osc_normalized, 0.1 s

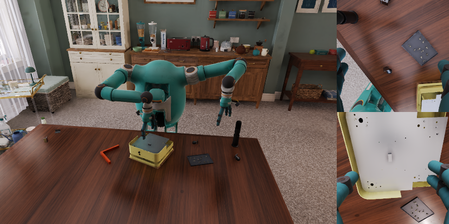R 406 -6 185, -4 3 -100, -93 36 5, 100, tips 0 -59 146, 12 57 147, -12 58 147. L 332 441 271, 0 0 -100, 87 -50 0, 126, tips 0 75 145, 12 -74 147, -12 -74 147. Base. Camera 1549 237 922, -88 -10 -46, -11 99 1

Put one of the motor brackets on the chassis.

[0.000, 0.000, 0.000, 0.000, 0.000, 0.000, -0.59, 0.000, 0.000, 0.000, 0.000, 0.000, 0.000, 0.000, 0.000, 0.000, 0.000, 0.000, 0.000, 0.000, 0.000, 0.000, -1.00, 0.000, 0.000, 0.000, 0.000, 0.000, 0.000, 0.000, 0.000, 0.000, -0.001, -0.032, 0.000]
